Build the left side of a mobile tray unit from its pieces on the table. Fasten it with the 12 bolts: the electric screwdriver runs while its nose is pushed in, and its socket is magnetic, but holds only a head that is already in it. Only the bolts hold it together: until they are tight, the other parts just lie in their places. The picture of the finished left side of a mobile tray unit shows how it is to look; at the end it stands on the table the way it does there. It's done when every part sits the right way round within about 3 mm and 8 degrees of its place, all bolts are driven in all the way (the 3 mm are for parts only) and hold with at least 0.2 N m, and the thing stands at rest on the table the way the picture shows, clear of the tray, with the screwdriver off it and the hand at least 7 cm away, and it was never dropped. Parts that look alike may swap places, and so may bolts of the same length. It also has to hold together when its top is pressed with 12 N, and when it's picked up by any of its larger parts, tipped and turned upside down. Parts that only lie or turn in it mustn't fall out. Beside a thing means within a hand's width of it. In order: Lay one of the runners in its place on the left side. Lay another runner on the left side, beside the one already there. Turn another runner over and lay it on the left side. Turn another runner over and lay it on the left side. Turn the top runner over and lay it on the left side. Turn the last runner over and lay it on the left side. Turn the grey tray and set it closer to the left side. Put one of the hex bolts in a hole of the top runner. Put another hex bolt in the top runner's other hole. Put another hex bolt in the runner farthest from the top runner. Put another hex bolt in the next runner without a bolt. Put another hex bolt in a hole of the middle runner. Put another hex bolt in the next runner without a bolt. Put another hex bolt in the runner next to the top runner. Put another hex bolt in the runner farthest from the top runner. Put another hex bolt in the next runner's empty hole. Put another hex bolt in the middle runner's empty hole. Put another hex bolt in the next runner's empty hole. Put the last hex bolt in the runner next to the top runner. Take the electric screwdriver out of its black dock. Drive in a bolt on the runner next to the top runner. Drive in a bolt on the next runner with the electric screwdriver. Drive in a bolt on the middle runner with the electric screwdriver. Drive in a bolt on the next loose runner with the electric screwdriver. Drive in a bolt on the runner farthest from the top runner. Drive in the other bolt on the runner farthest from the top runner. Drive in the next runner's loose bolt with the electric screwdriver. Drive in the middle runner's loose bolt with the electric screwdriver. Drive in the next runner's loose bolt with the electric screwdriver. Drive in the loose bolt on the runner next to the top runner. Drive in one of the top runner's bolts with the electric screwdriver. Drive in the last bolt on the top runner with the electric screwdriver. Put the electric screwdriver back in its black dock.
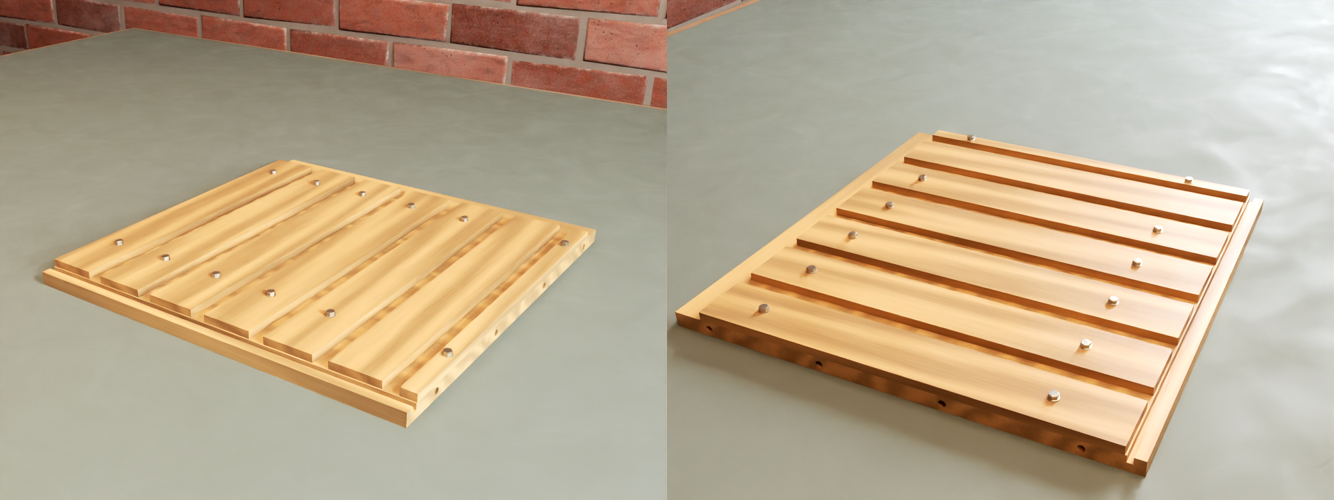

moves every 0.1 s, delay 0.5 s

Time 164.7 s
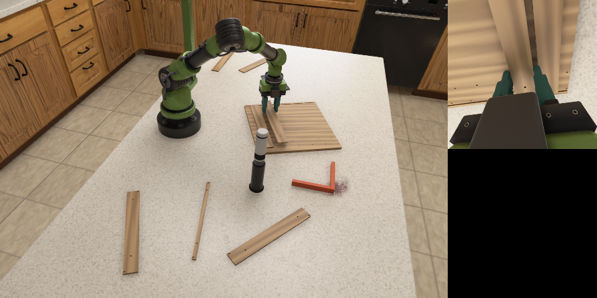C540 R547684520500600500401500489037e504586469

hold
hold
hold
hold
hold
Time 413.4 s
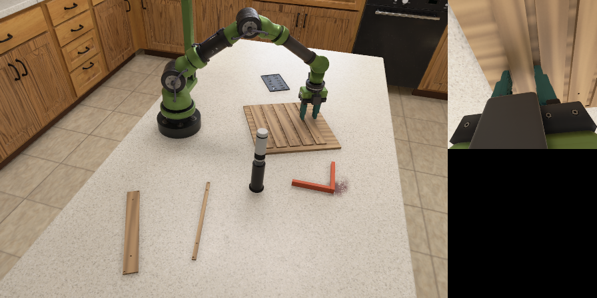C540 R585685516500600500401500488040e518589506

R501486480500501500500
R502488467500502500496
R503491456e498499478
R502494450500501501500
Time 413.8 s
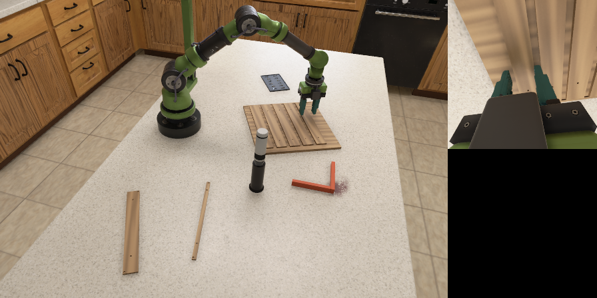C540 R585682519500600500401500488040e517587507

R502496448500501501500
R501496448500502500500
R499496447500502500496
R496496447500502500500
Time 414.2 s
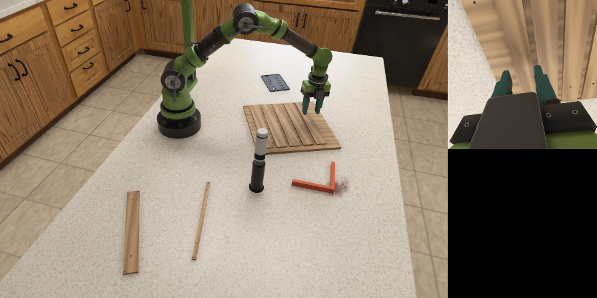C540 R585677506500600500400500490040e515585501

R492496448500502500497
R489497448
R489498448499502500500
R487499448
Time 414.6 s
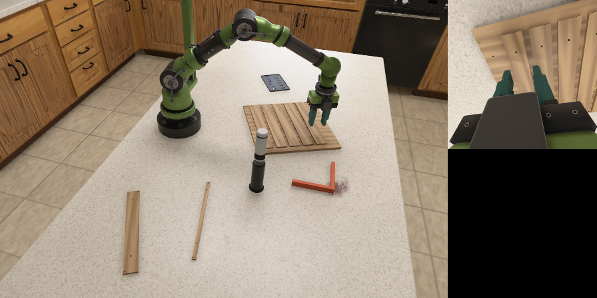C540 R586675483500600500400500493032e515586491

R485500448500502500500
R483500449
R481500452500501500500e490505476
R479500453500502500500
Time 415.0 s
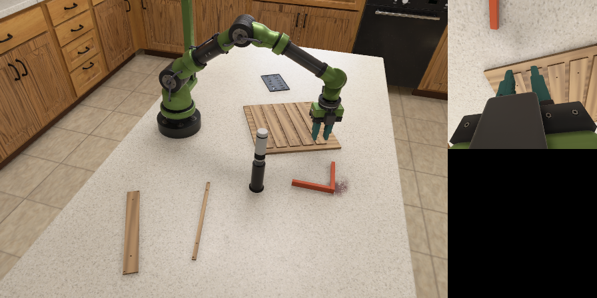C540 R581673458500600500400500496029e513588482

R476500453
R473500454499502500500
R471500455
R470500455500502500500
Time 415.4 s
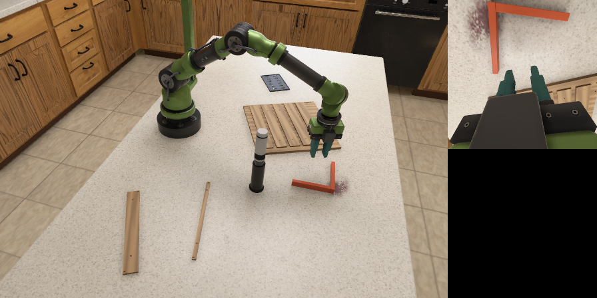C540 R574673437500600500400500498029e510590472

R469501456
R468502458500501500500
R466502460500502500500
R463501462
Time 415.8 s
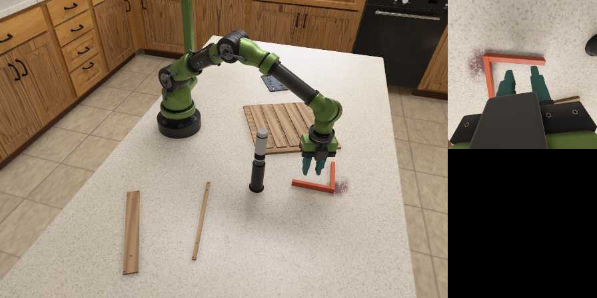C540 R564673420500600500400500500029e505591464

R460501465499501500500
R459501467499502500500
R458501467500502500500
R457502468500502500500
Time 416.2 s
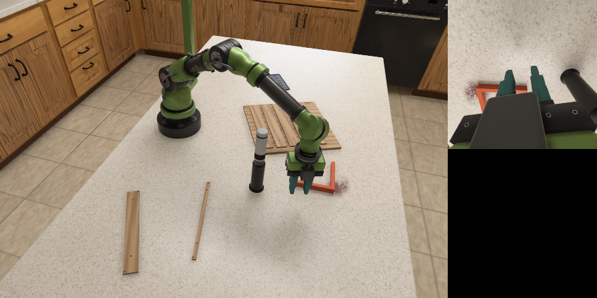C540 R550674401500600500400500502029e499594455

R456504469
R455505471500501500500
R454505473500502500500
R453505475e476507486
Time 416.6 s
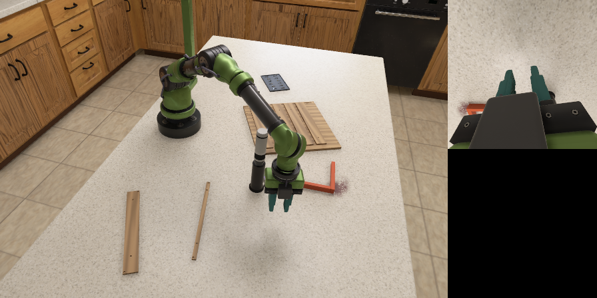C540 R533674387500600500400500505029e492596449

R452507478500501500500
R452508480500502500500e485508491
R452507480e492510493
R456507481e494514492
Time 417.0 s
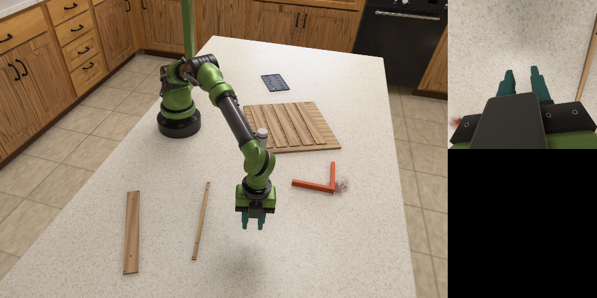C540 R514676374500600500400500507029e483599443

R462509484500501500500e494516491
R473512489
R483513493e500512495
R491512496
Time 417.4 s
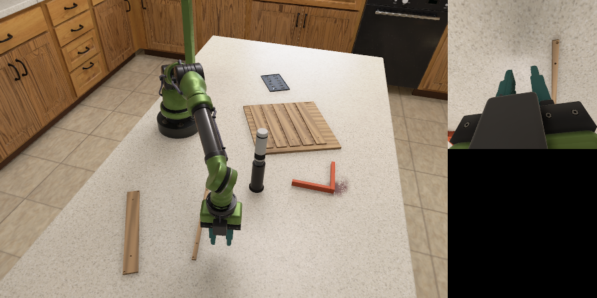C540 R493679365500600500400500509029e476602438

R498509499
R500506499
R501503500
hold
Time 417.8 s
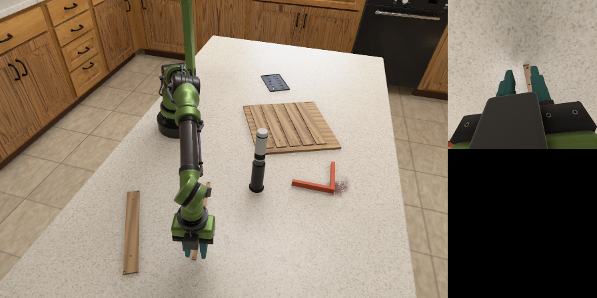C540 R480684360500600500401500510029e474609435

hold
hold
hold
hold
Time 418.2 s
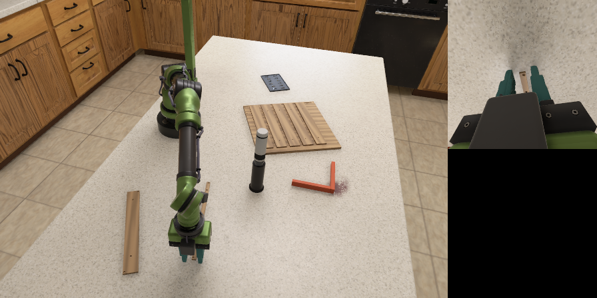C540 R480687359500600500400500510029e474610434

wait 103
R500501500
R500504501
R500508501500501500500
R501508501
R500506501
hold
R500501500
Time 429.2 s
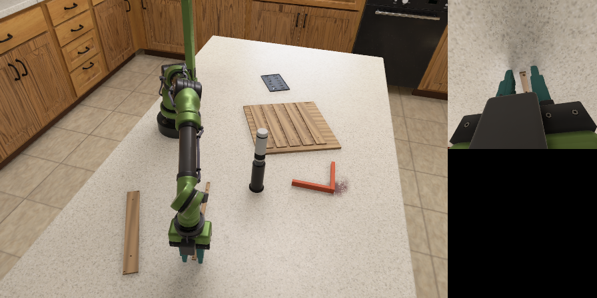C540 R480687359500600500400500510029e474610434

R500500500500500501471
hold
hold
hold
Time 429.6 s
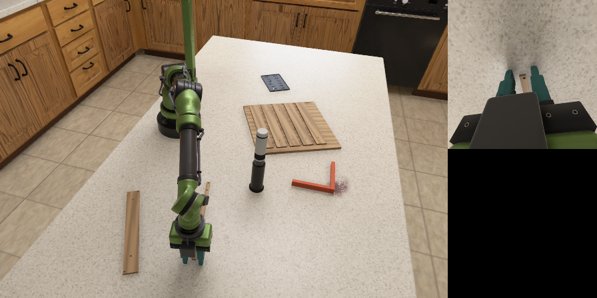C540 R480690360500600500401500511029e475611434

hold
hold
hold
hold
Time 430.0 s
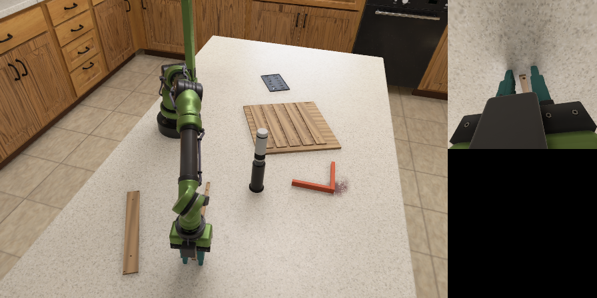C540 R480690360499600500401499511029e475611434

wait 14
R500498500
R500494500
R500487500499500500500
R500477500497500500500e505482509
R500468501493500500500
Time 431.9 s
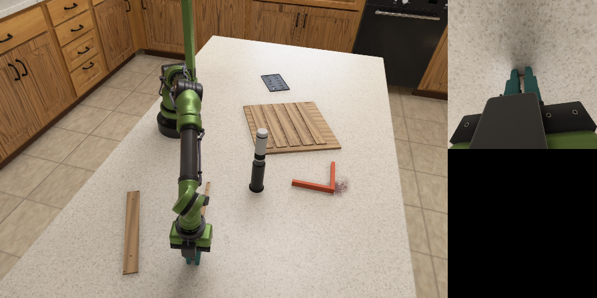C540 R480690360499600500401499511011e475611434

R501458503490501501500
R502452507486502502500
R503448512483502503500
R504449517481503503500
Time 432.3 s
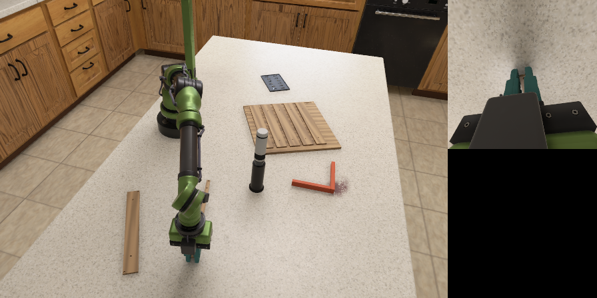C540 R480684360500600498401500511011e476607436

R506452520480504504500
R506455523479505504500
R506456526479506504500
R505458528480507505500
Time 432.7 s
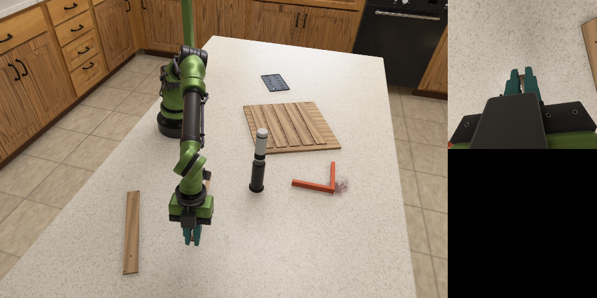C540 R481665363497597478401500513011e479586450

R505462530481507506500e497480553
R505466530482507506500e489483547
R505470529483507505500e483487539
R505473528483507506500
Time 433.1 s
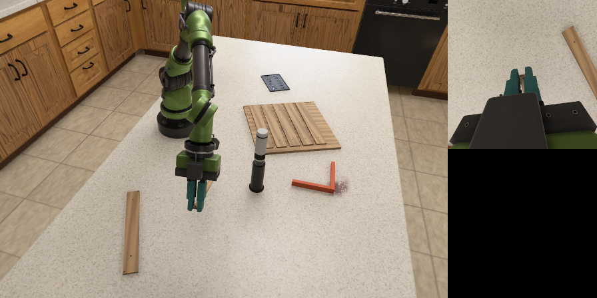C540 R483644372490585449402500520011e481569474

R504475528482507507500e478492524
R503475531480508508500
R503474533478508509500
R503477534476508511500
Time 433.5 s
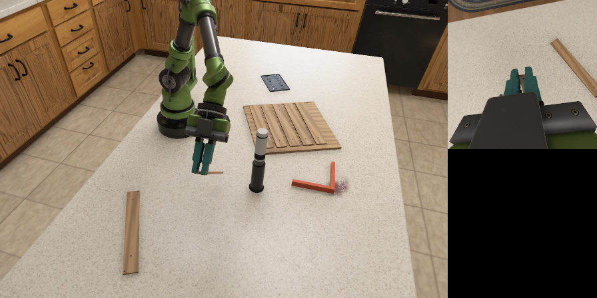C540 R486630385479568430404500529011e477562495

R502481535475509512500
R502487534474508512500
R501494531475507513500
R501501525477506513500
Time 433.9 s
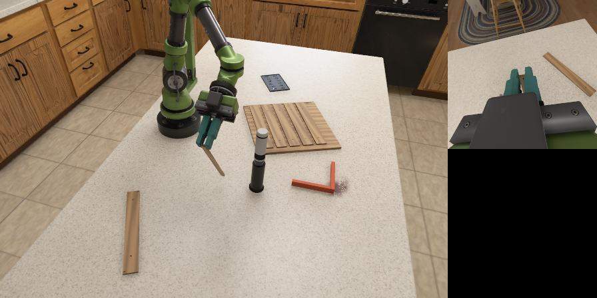C540 R487620399466544417407500538011e466559501

R501507519479505512500
R501512514483503509500
R501515510488502507500
R502514508493501504500
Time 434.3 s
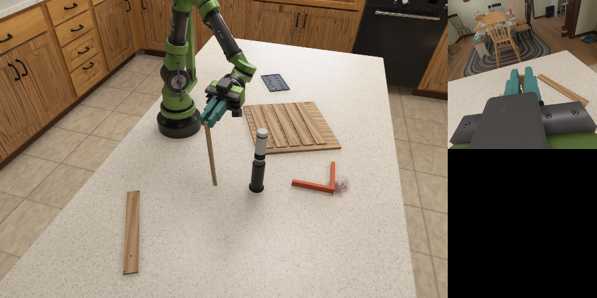C540 R488615413453505412412500547011e477561508

R504513509497501502500
R507510512
R509509515501500499500
R512510519503500499500
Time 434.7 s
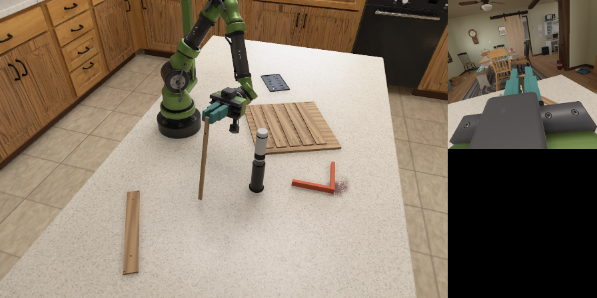C540 R489620419450476417414500551011e502574515

R513513521504500498500
R514516523505500497500
R514518525507500496500
R515520526511500493500
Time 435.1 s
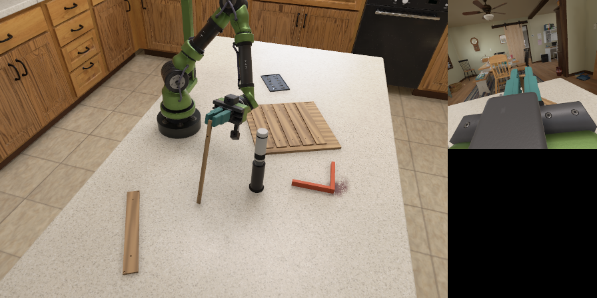C540 R491624424450473418414500552011e507578517

R515522526515500491500
R514524525519500489500
R513525523522500487500
R513527521524500486500
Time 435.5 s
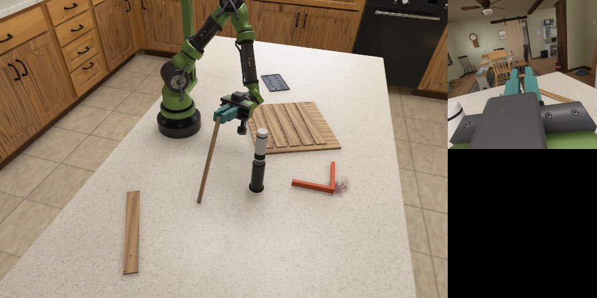C540 R497629434449479416414500552010e506578522

R513528520524500485500
R512530519525501485500
R511530517525500485500
R510531516525500484500
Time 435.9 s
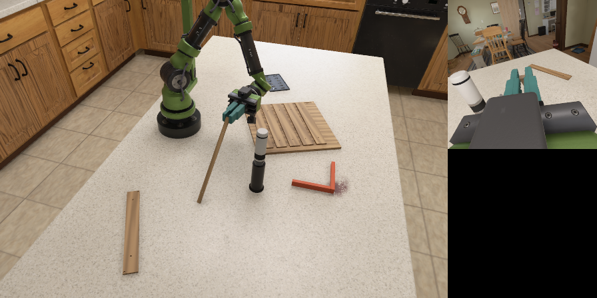C540 R503639445449508415414500551011e496571521

R509532515525500484500
R509534513525500485500
R508534512525500485500
R507534510525500485500
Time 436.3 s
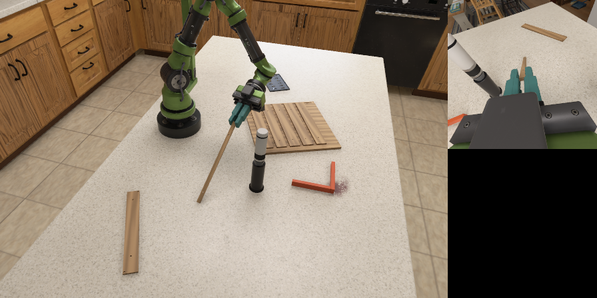C540 R508651453454547424414500552011e487565515

R507534508525500485500
R506533507524500485500
R504530505522500486500
R503526504520500488500
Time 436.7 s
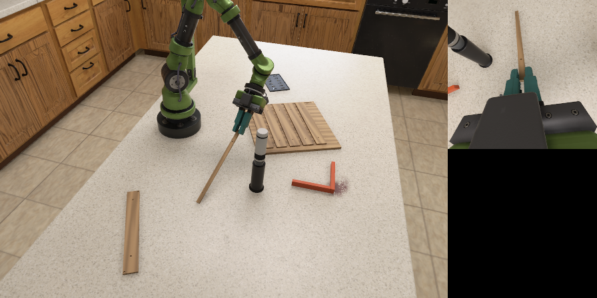C540 R512666459468579447415500552011e482562509

R502523503517500489500
R501518502512500492500
R500514501508500494500
R500510501506500496500
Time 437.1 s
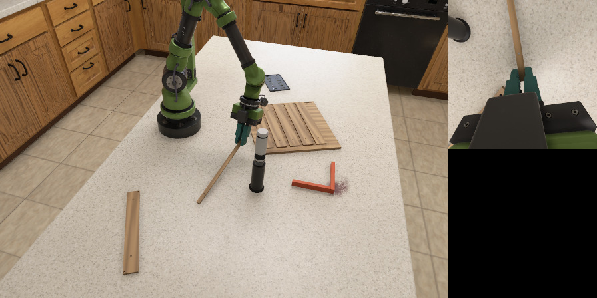C540 R514679462486597478415499552010e483563502

R500506501504500498500
R500503500502500499500
hold
hold
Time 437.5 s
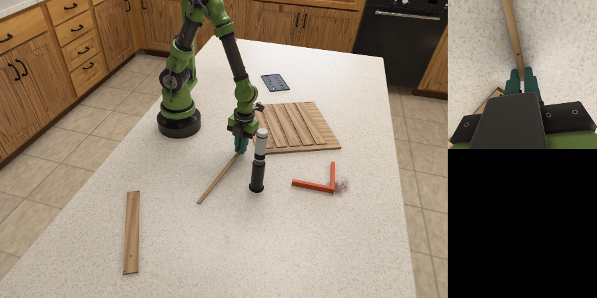C540 R515688463498600496414500552011e485565493

hold
hold
hold
hold
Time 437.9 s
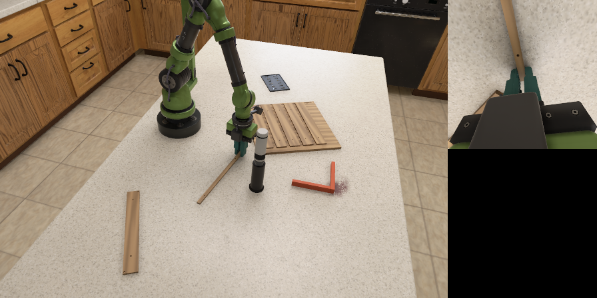C540 R515689463500600500414500552011e486565491

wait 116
R500500500500500500518
hold
hold
hold
hold
hold
hold
hold
R500499500
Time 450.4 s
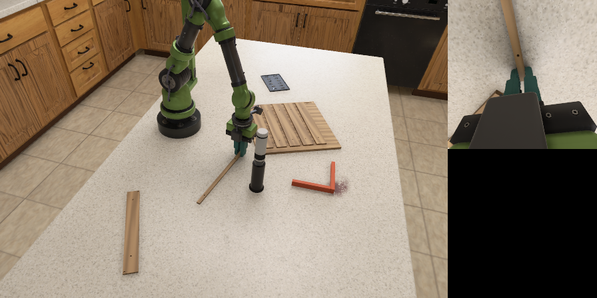C540 R515689463500600500414500552013e486565491

R500497499
R498494496
R494492490
R489491483500500500495
R484491475
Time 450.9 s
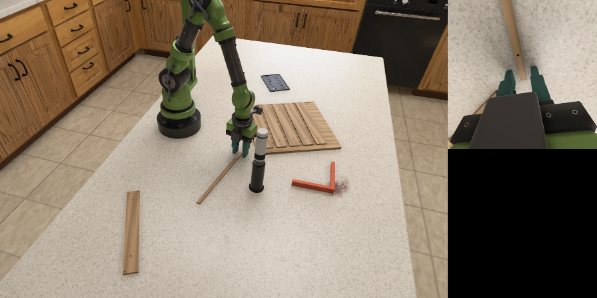C540 R515689463500600500414500552029e486565491

R480493468
R477498464
R476502464
R480503467
